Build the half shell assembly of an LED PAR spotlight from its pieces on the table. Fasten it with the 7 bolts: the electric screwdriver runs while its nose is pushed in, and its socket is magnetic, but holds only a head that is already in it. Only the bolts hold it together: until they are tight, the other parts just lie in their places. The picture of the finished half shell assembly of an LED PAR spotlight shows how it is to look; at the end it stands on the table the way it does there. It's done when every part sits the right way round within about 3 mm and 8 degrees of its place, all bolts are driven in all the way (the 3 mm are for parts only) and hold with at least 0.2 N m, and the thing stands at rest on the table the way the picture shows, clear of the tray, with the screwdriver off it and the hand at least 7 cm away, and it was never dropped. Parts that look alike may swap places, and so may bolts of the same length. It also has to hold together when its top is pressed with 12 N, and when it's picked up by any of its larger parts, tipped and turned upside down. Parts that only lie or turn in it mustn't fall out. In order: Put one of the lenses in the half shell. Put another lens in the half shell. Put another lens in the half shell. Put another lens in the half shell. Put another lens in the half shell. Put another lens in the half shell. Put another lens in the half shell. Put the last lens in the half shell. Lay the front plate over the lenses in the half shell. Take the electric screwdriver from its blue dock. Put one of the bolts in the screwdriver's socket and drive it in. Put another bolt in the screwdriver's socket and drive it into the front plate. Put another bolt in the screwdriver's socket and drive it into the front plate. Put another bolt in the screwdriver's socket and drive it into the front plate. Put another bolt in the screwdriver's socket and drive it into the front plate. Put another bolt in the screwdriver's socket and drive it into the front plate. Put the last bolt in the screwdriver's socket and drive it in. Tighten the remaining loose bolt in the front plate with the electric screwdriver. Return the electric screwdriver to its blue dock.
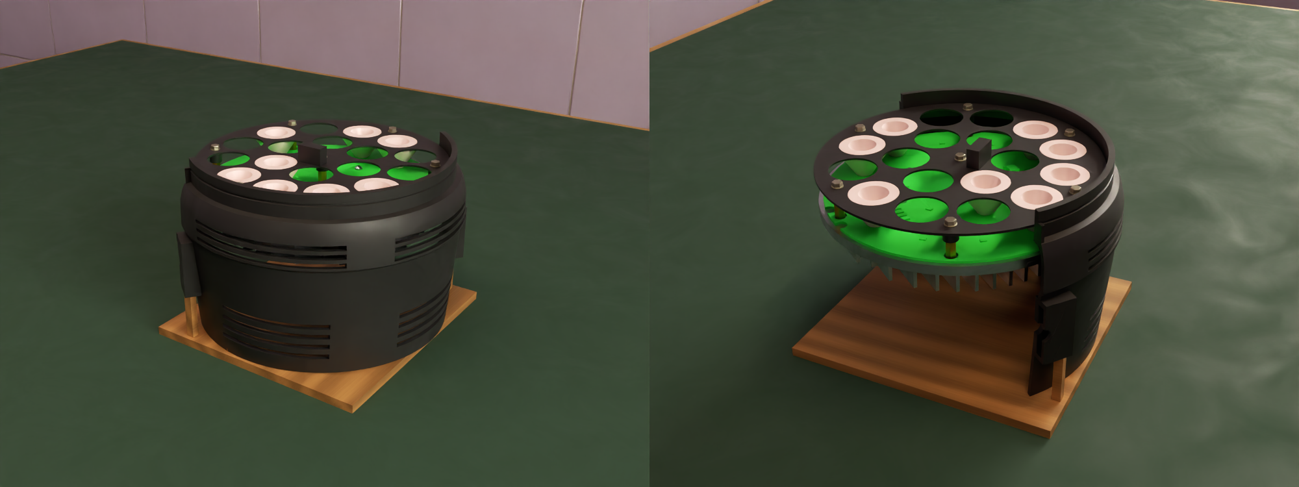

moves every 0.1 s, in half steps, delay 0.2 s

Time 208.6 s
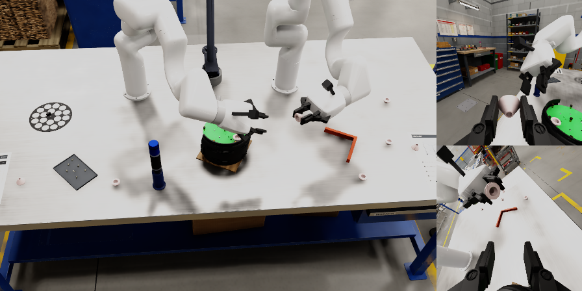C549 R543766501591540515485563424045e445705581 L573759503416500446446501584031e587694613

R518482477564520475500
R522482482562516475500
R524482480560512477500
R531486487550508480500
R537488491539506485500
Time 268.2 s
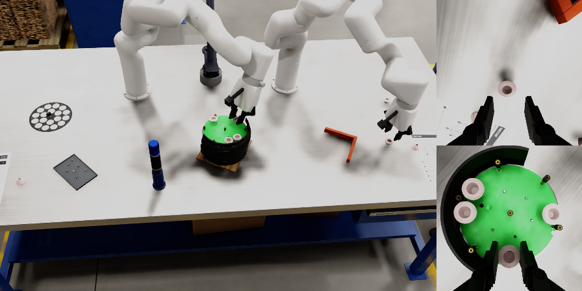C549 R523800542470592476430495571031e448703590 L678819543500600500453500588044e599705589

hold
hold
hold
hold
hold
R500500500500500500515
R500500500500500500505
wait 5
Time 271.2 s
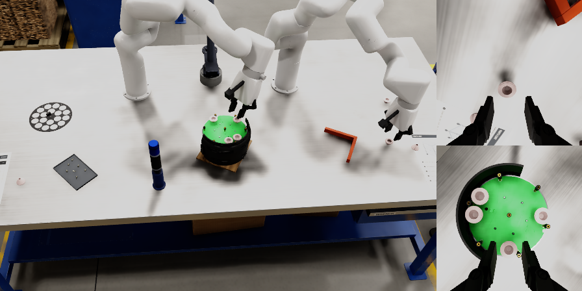C549 R523792542470592476430495571036e446702592 L678820542493600496453500588044e602706589

L493512491474500546500
L493514491479500536500
L496518496486500523500
L498518496493500511500
L498516498
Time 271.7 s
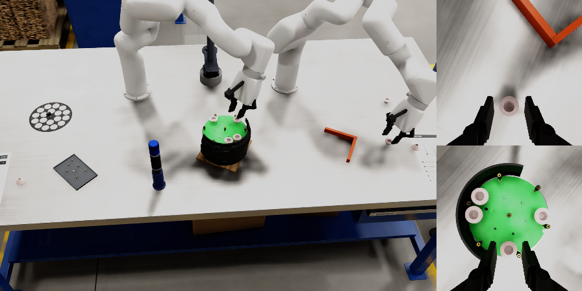C549 R523792542470592476430495571036e446702592 L676824541462590479453500588044e615713588

hold
L502504502
hold
hold
hold
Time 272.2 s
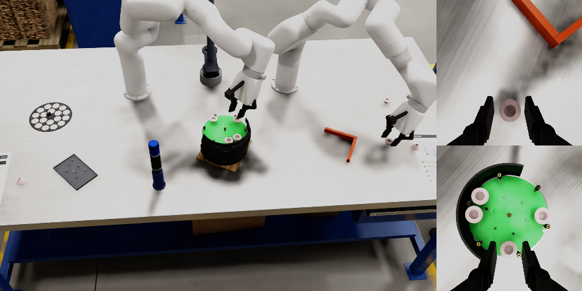C549 R523792542470592476430495571036e446702592 L676826540460589478453500588044e617714587

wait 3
L498498500
hold
hold
L500502502500500500471
hold
hold
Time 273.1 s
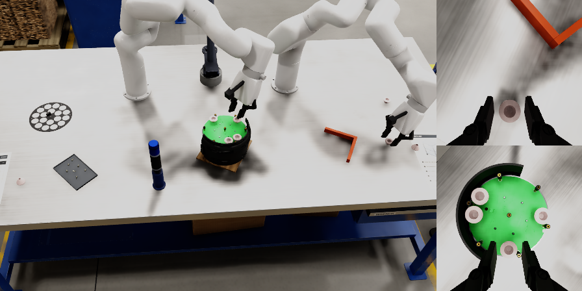C549 R523792542470592476430495571036e446702592 L676826540460589478453500588044e616714588

hold
hold
hold
hold
hold
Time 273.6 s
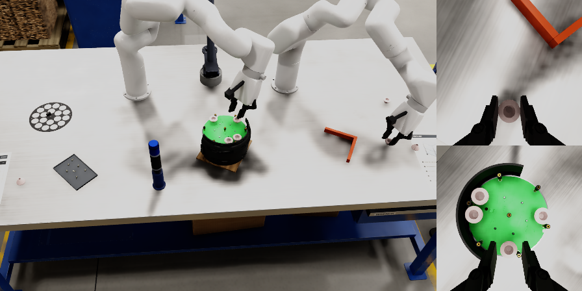C549 R523792542470592476430495571036e446702592 L676826540460589478453500588031e617714588

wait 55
R500496500 L500496500
R500488500 L500490500
R494478498 L500480500
R480472494 L498468500500498498500
R457472488502500498500 L490456497504494494500
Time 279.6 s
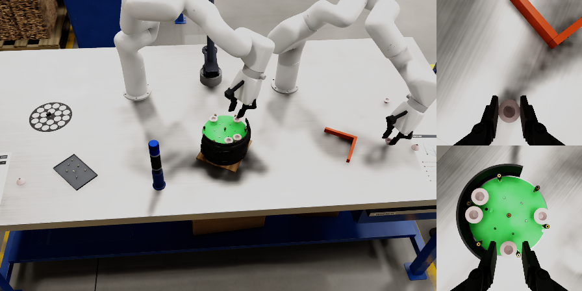C549 R523790542470592476430495571036e446701592 L676824540460589478453501588031e616713588

R437476485504498498500 L479446490509488489500
R420482477504498496504 L457446484515482485500
R406492476504496496500 L439452483520474478500
R394500471506496497500 L423458479522466476500
R392506473506492497500 L412462474522462476500
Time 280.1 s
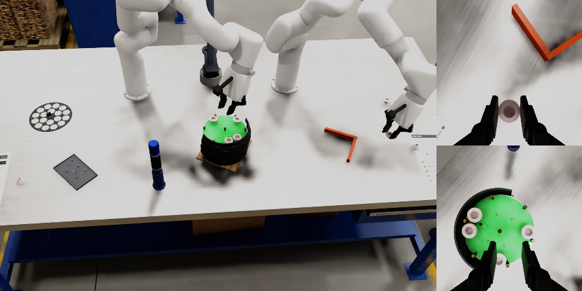C549 R508785538472593478429495570040e433695601 L670812538470594481444499583031e603703595

R392508471506490497500 L408466476520462478500
R392506471506488497500 L400468475518462481500
R392506471508488499500 L397472479515462485500
R392510471508486499503 L395474481513462491500
R392510469508484499500 L395474483509464493500
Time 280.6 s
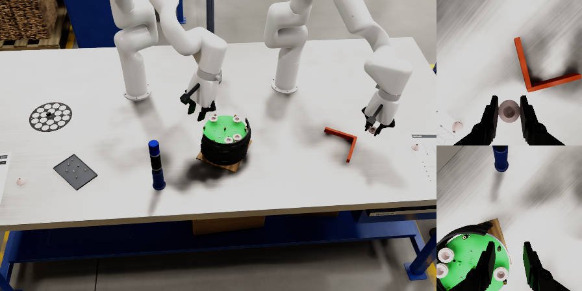C549 R480786530476595481423494563040e421692613 L647803533493599492419499559031e589694611

R394510471508482499500 L397474485506466495500
R394510471508480499500 L397474489506466497500
R392510469508478499503 L394476491506468499500
R394510469508476499503 L390476493504468500500
R400508470508476499497 L392478495502468500500
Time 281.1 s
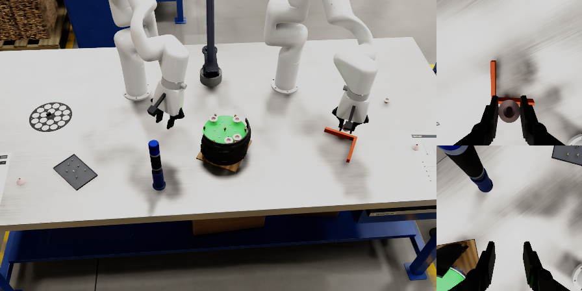C549 R452789522480597485414490549043e415692620 L619796529500600498405501530031e587692622

R398510471508474499500 L394480497500468500500
R394510471508470499500 L392482501500468500500
R398514475508468501500 L395484505500470500500
R392514471508468501500 L389482507498470502500
R396516471508466499500 L393484511496470500500
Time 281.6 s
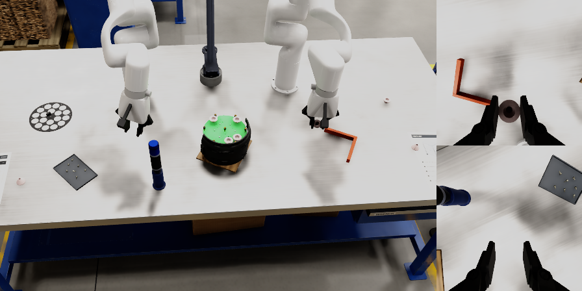C549 R426791515485598488404488526040e413692618 L591791528501600499400501502031e585692628

R394514471508464499500 L392488515494468498500
R396518473508462499505 L394488517492468495500
R392516473506460499500 L394488521492468495500e501500514
R390520475508458499500 L394486525490468495500
R398518471506456501500 L401486528489466493500
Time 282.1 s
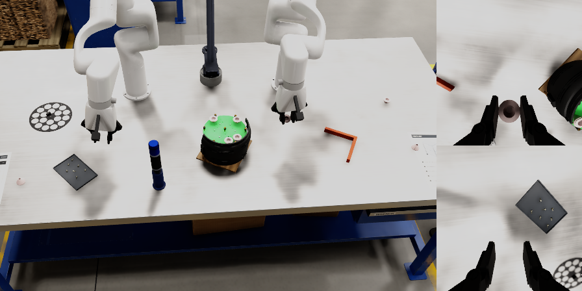C549 R398795507489599491401489493040e413692608 L563788531504600495403503474031e584692633

R396520469506454501497 L399488532485466489500
R392520471506452499500 L397488533481464482500
R392522471508450499500 L401490536478464480500
R394524471506448499500 L406496542474464476500
R398526471506446499500 L416502539472466476500
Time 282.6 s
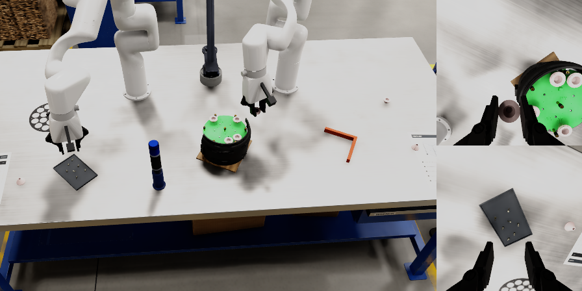C549 R370800500493600494412491454042e413696589 L536784539517597485416506445031e580692633

R396524473506446499500 L431514530474472476500
R398524473506444497500 L452524520479478482500
R398526473504444496500 L469530513485486489500
R406528474502448496504 L484530505491492493500
R427536480502456496500 L496526502
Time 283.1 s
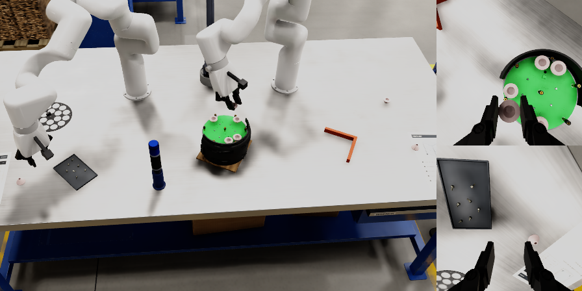C549 R343807492497600498444497417042e403708571 L518787547540587472434506425031e572693623

R445540485502466498500 L498516500
R463542491500478500500e476536474
R481534492500488500497
R492524495
R498514498
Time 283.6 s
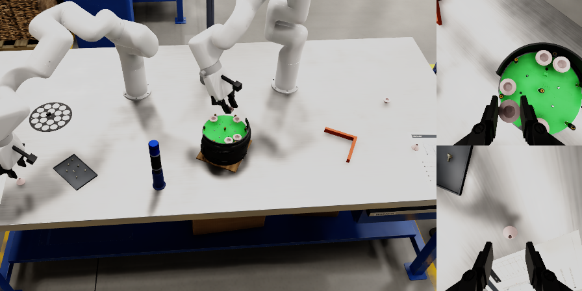C549 R327817488500600500472500404046e394718562 L517792547543585470436506424031e571693620

R500508500498500500500
hold
hold
hold
R502502500
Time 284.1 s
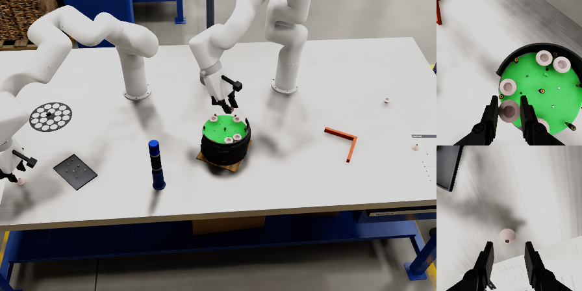C549 R327819488500600499473499404044e393719562 L517792547543585470436506424031e571693620

hold
hold
R500500500
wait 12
L500502500
L500506500
L500510500
L500512500
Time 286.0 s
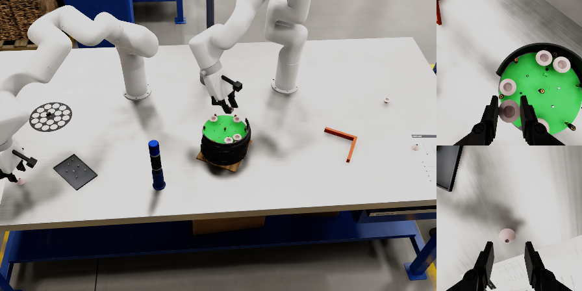C549 R327819488500600499473499404044e393719562 L517792547543586470436506424031e571693619

L500512500502500500500
L500512500
L500512500
L500512500
L502512500
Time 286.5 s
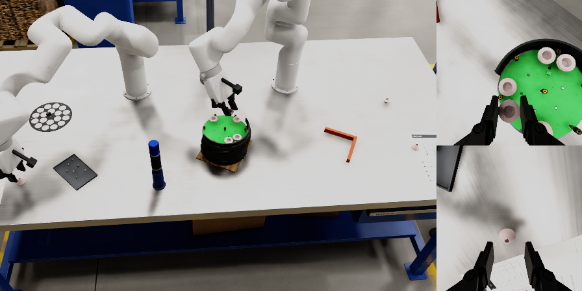C549 R327819488500600499473499404044e393719562 L517795547543586471436506423031e570694618

L500510498
L500512498
L500512500
L500512500
L498512500
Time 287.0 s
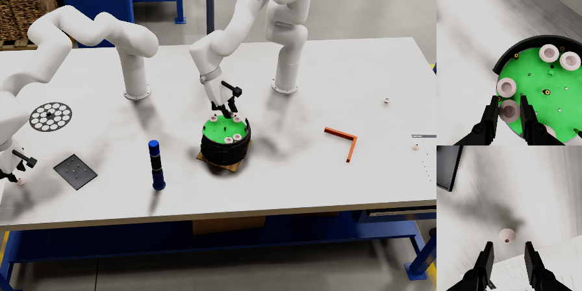C549 R327819488500600499473499404044e393719562 L517799547543586471436506423031e569694616

L500512500
L500508500
L500500500
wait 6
L500500498500500500514
L500500498500500500505
hold
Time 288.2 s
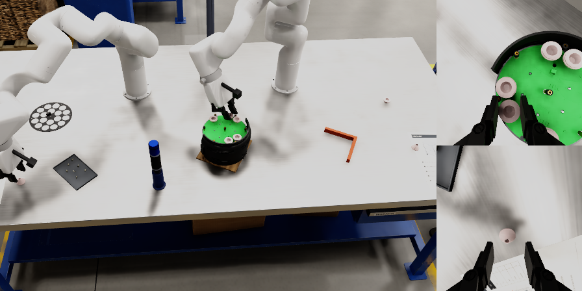C549 R327819488500600499473499404044e393719562 L517800547543586471436506424031e569694615

L500500500
hold
L500496502
L500488502
L500472500
